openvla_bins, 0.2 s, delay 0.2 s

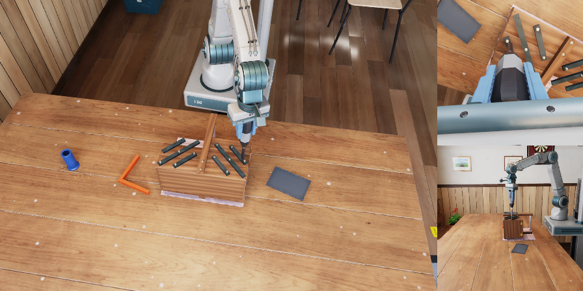R 83 -41 1082, -1 60 80, -94 27 -22, 34. Base. Camera 1937, 0 -60 -80

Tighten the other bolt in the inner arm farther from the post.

128 128 128 128 128 128 56 128 128 128
